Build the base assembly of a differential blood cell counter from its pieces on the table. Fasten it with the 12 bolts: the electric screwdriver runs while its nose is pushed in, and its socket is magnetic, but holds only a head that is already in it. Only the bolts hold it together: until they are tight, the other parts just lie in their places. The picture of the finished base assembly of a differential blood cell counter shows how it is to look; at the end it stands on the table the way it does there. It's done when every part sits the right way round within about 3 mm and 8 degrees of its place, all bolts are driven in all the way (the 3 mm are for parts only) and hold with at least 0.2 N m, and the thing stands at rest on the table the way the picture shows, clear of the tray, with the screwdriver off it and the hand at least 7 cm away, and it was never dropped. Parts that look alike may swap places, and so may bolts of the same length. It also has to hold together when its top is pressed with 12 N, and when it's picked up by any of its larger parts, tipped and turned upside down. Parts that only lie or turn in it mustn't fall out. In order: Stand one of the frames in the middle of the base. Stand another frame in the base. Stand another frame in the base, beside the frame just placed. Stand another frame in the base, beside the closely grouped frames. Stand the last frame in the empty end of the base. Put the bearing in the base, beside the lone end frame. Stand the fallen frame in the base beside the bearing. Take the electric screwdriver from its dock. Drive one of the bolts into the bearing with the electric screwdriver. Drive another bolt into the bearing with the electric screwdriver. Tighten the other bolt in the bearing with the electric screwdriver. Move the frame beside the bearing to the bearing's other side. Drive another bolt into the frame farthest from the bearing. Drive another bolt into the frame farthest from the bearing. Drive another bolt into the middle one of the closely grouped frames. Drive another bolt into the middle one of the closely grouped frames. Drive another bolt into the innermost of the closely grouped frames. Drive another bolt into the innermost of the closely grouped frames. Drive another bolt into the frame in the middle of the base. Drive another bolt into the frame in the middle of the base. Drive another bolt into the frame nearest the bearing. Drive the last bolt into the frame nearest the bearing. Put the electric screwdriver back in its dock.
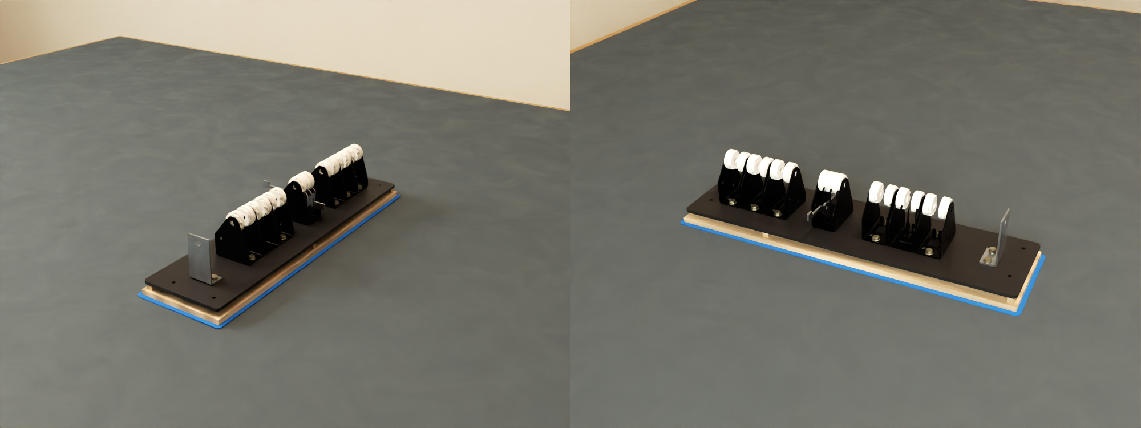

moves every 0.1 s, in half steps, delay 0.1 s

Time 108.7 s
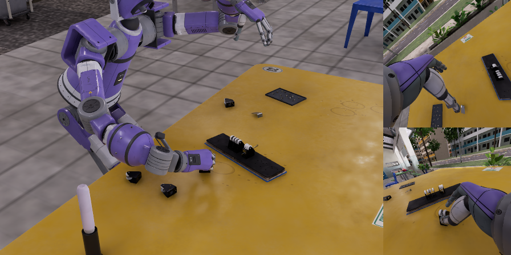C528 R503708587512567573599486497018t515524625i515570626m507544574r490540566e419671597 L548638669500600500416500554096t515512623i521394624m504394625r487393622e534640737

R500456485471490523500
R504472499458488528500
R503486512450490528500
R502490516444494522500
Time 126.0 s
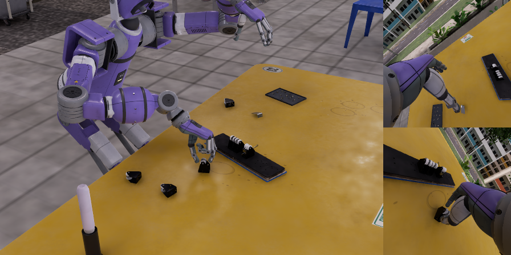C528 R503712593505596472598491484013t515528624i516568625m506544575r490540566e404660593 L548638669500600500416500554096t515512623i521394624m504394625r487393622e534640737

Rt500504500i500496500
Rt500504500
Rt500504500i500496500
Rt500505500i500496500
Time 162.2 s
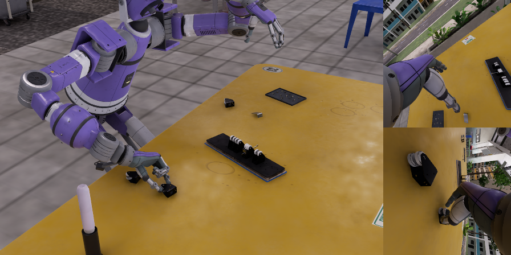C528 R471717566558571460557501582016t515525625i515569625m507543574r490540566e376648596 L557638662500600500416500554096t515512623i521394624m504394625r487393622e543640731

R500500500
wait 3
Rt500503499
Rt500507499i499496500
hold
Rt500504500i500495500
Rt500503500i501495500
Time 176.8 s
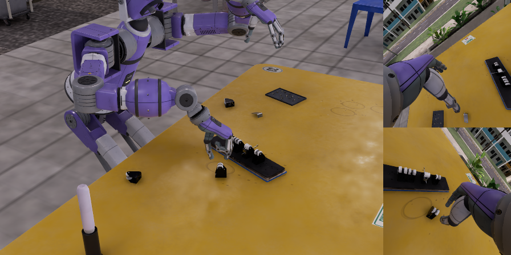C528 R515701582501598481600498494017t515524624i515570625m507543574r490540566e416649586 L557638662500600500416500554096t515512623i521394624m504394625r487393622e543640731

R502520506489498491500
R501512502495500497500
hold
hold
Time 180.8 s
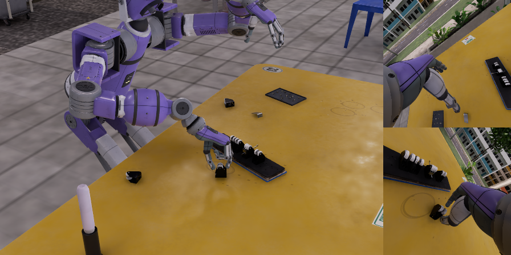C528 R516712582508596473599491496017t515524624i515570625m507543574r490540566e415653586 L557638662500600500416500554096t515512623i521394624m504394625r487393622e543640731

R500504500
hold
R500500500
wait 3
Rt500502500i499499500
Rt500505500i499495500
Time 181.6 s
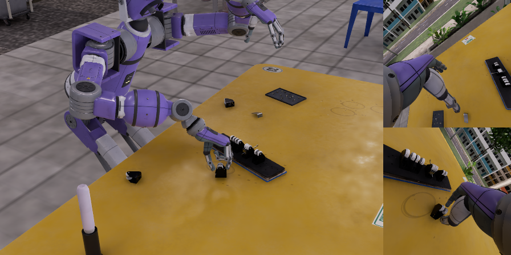C528 R516712582508596473599491496017t515525624i515569625m507543574r490540566e415653586 L557638662500600500416500554096t515512623i521394624m504394625r487393622e543640731

Ri500495500
Rt500504500i500494500
Rt500504500i501494500
Rt500504500i501494500
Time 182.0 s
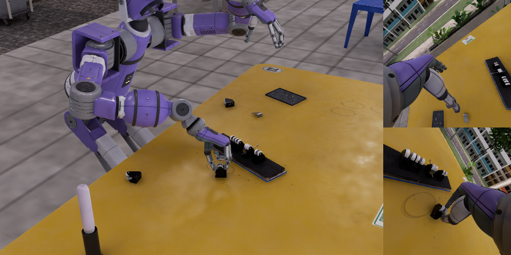C528 R516712582508596473599491496008t515530624i515563626m507543574r490540566e415653586 L557638662500600500416500554096t515512623i521394624m504394625r487393622e543640731

Rt500504500i501494500
Rt500502499i500497499
Rt501506498i501493497m500500498r500500498
Rt501508497i501491496m500500497r500500497
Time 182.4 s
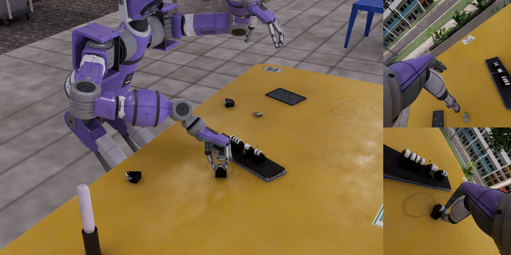C528 R516712582508596473599491496006t515531624i516560625m507543573r490540565e415653586 L557638662500600500416500554096t515512623i521394624m504394625r487393622e543640731

Rm500500497
Rt500509498i501492498m500500497r500500497
Rt501509498m500500497r500500497
Rm500500497
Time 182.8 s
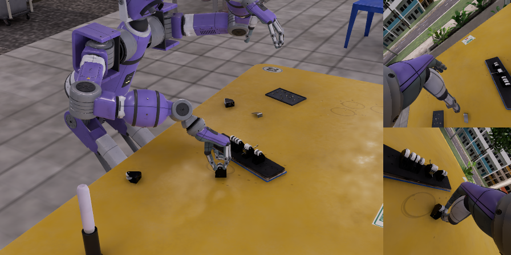C528 R516712582508596473599491496005t515532624i515560625m507544570r490540561e415653586 L557638662500600500416500554096t515512623i521394624m504394625r487393622e543640731

Rm500500497r500500497
Rm500500497
Rm500500497r500501497
Rm500500497
Rm500500497r500501498
Rm500501498r500501499
Rm500501498
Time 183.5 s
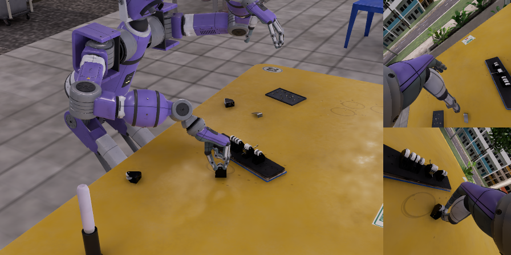C528 R516712582508596473599491496006t515532624i515561625m507545563r490542557e415653586 L557638662500600500416500554096t515512623i521394624m504394625r487393622e543640731

Rr500501499
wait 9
R500492500
R500478500
R514462505497498503500
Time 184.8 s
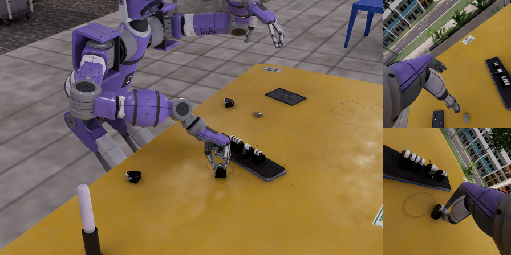C528 R516710582508596474599491496006t515532624i515560625m507545563r490543556e415652586 L557638662500600500416500554096t515512623i521394624m504394625r487393622e543640731

R539454512492492508500
R565452524491484511500
R580458528491478513500e588472511
R587460530493474512500
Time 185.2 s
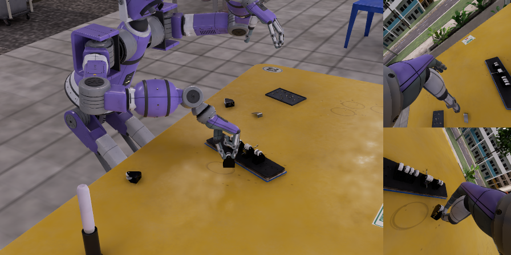C528 R528701586504595469600498506006t515532624i515560625m507545563r490543556e428648587 L557638662500600500416500554096t515512623i521394624m504394625r487393622e543640731

R589460529501470510500
R587460530508462508500
R586462526514458505500
R586460524516454500500
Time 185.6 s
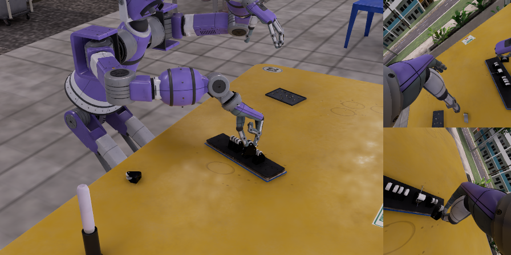C528 R548692592506597476594503535006t515532624i515560625m507545563r490543556e447645593 L557638662500600500416500554096t515512623i521394624m504394625r487393622e543640731

R581462521519452495500
R567470519518456491500
R547482512514468492500
R527494507509482493500
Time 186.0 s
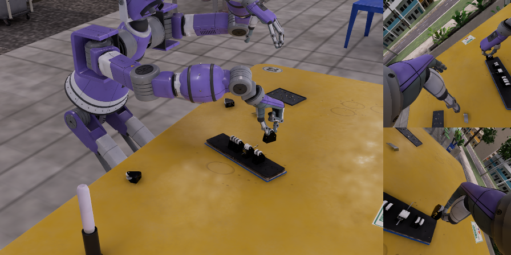C528 R560687596515598490582494558006t515532624i515560625m507545563r490543556e465647604 L557638662500600500416500554096t515512623i521394624m504394625r487393622e543640731

hold
hold
hold
R499500498500500500500
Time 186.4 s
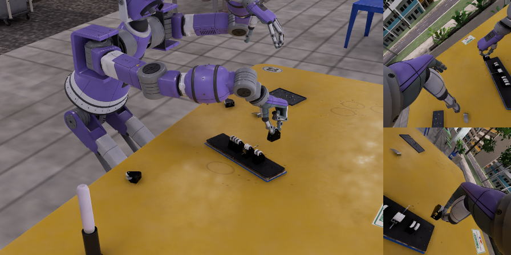C528 R561687597516598491580492560006t515532624i515560625m507545563r490543556e467647606 L557638662500600500416500554096t515512623i521394624m504394625r487393622e543640731

hold
hold
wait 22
R497504497
R487512489502500501500
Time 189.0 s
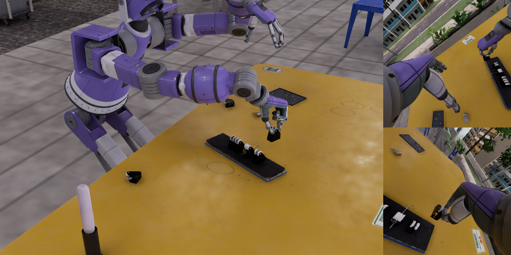C528 R561687596516598492580492560006t515532624i515560625m507545563r490543556e467647606 L557638662500600500416500554096t515512623i521394624m504394625r487393622e543640731

R478524481503498503500
R470532475503498503500
R470538475503500503500
R475544478501500504500
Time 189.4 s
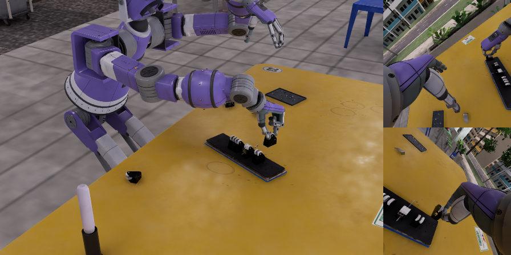C528 R556692592515599493579492560006t515532624i515560625m507545563r490543556e463651603 L557638662500600500416500554096t515512623i521394624m504394625r487393622e543640731

R486548487501500504500
R495548495
R500544500
R500530500
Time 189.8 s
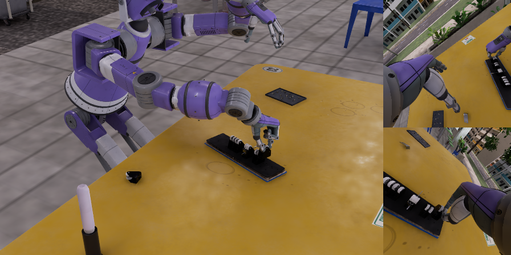C528 R554703590513599494580493560006t515532624i515560625m507545563r490543556e463656603 L557638662500600500416500554096t515512623i521394624m504394625r487393622e543640731

R498520501
R499512502e495500497
R499510502
hold
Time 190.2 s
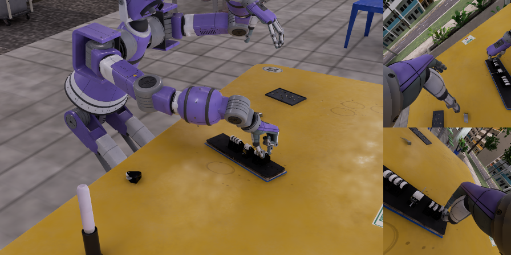C528 R553706591513599494580493560006t515532624i515560625m507545563r490543556e462657603 L557638662500600500416500554096t515512623i521394624m504394625r487393622e543640731

R498502501
hold
hold
hold
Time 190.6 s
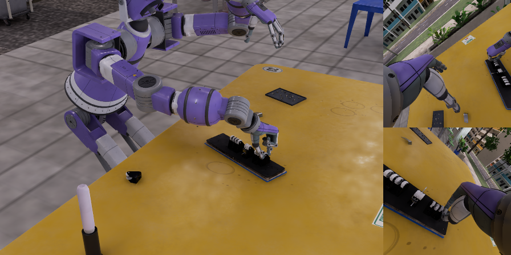C528 R553707591513599494580493560006t515532624i515560625m507545563r490543556e462657603 L557638662500600500416500554096t515512623i521394624m504394625r487393622e543640731

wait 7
Rt500508498
hold
hold
Rt501508498
hold
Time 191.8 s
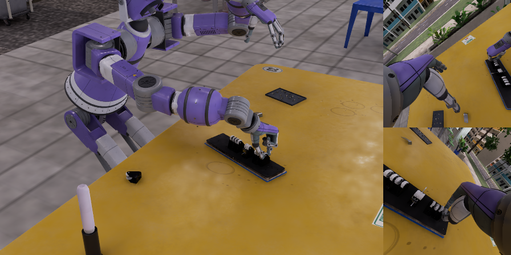C528 R553707591513599494580493560006t515532624i515560625m507545563r490543556e462657603 L557638662500600500416500554096t515512623i521394624m504394625r487393622e543640731

hold
hold
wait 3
R499502502
R499504504
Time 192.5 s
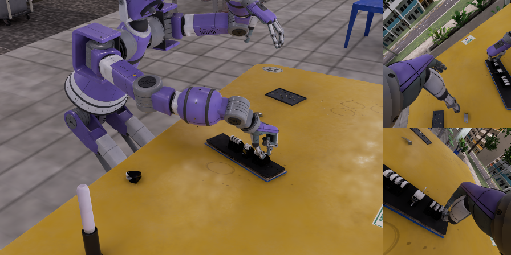C528 R553707591513599494580493560006t515532624i515560625m507545563r490543556e462657603 L557638662500600500416500554096t515512623i521394624m504394625r487393622e543640731

R501506502
R502504501
R502504501
R502504501
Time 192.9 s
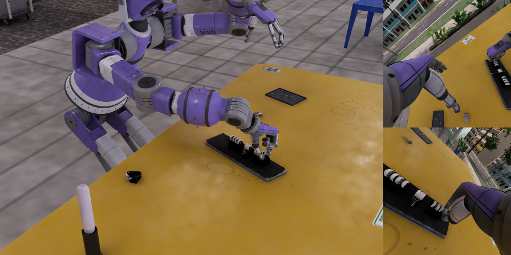C528 R553708591513599494579493560006t515532624i515560625m507545563r490543556e462657603 L557638662500600500416500554096t515512623i521394624m504394625r487393622e543640731

hold
R502502499
hold
R500504500
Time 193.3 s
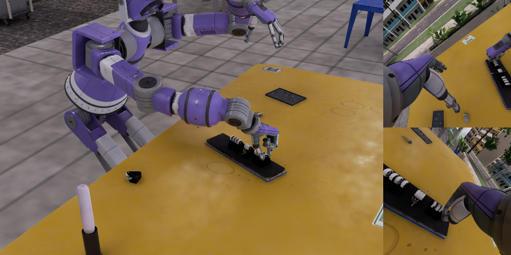C528 R554708591513599494580493560006t515532624i516560625m507545563r490543556e463658603 L557638662500600500416500554096t515512623i521394624m504394625r487393622e543640731

hold
R500500500
hold
hold
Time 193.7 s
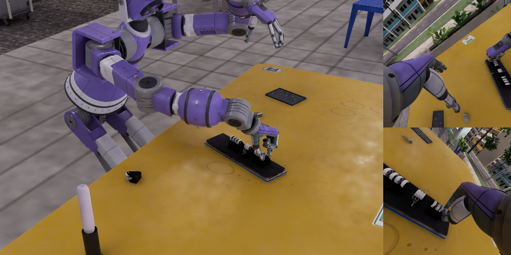C528 R554708591513599494580493560006t515532624i516560625m507545563r490543556e463658603 L557638662500600500416500554096t515512623i521394624m504394625r487393622e543640731

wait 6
Ri501493498
Rt501503499i501497499
Rt500499500i500501500
Rt500499500
Rt500499500i500502500
Rt500498500i500502500
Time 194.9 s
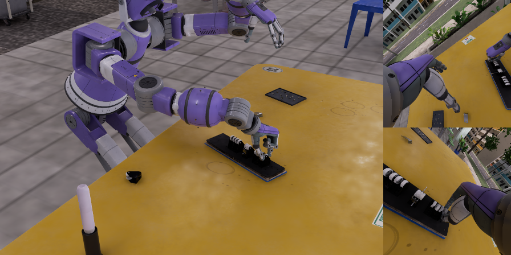C528 R554708591513599494580493560009t515530624i516562626m507545563r490543556e463658603 L557638662500600500416500554096t515512623i521394624m504394625r487393622e543640731

Rt500496500i499504500
Rt500494500i499506500m500499505r500498504
Rt500496500m500499504r500499505
Rt500499500m499499508r500499505
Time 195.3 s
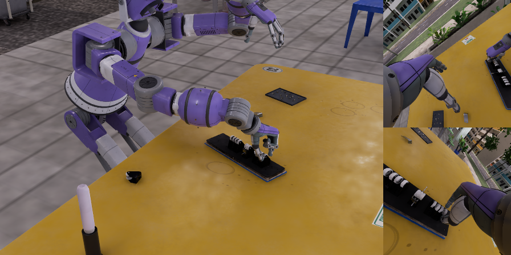C528 R554708591513599494580493560016t515525624i515568626m507544566r490541559e463658603 L557638662500600500416500554096t515512623i521394624m504394625r487393622e543640731

Rr500499506
Rm500501504r500499505
Rm500500502
Rm500500502r500500502
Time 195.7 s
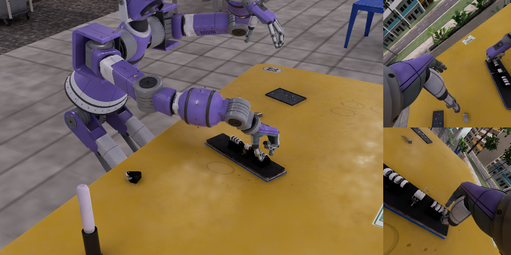C528 R554708591513599494580493560016t515525624i515569626m506543572r490540566e463658603 L557638662500600500416500554096t515512623i521394624m504394625r487393622e543640731

Rm500500502
Rm500500502
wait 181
R498486501
R496470501
R481454499495498497500
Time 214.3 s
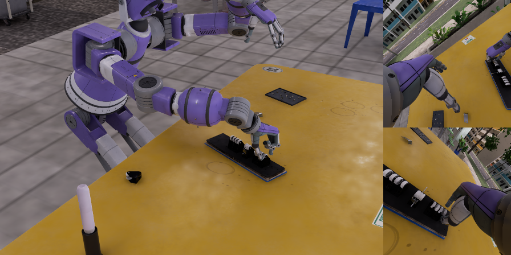C528 R553705591513599494580493560016t515525624i515569626m506543574r490540566e462656602 L557638662500600500416500554096t515512623i521394624m504394625r487393622e543640731

R458450499491494496500t500499500
R429466497484490494500
R408490497477488492500
R398506497475486492500e378496451
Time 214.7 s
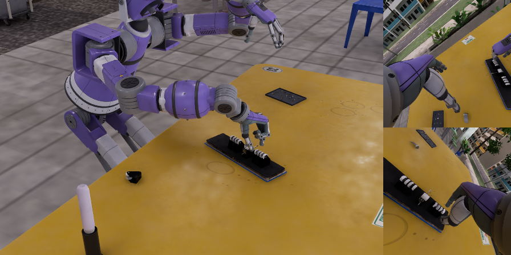C528 R538699590519596481575498566017t515524624i515569626m506543574r490540566e443654592 L557638662500600500416500554096t515512623i521394624m504394625r487393622e543640731

R395508496477486492500
R393508494478486494500
R393508494480486495500
R395508496482486497500
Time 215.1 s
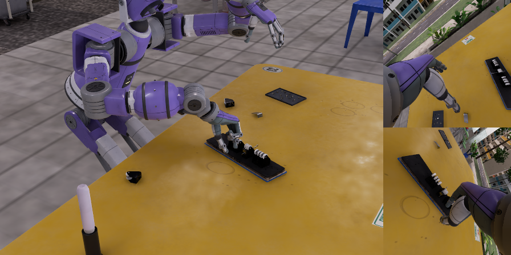C528 R516700589526591468568506573017t515524624i515569626m506543574r490540566e419653586 L557638662500600500416500554096t515512623i521394624m504394625r487393622e543640731

R397508495484486496500e394488500
R396510493486486495500
R396508493488486495500
R396508491493488496500
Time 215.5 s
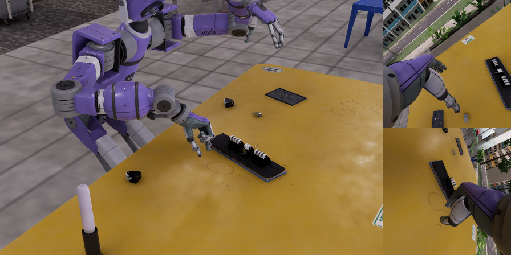C528 R498701588532587462562511578017t515524624i515569626m506543574r490540566e397651588 L557638662500600500416500554096t515512623i521394624m504394625r487393622e543640731

R396508491492490494500
R396510491493490491500
R394510492495490491500
R394510492499490488500
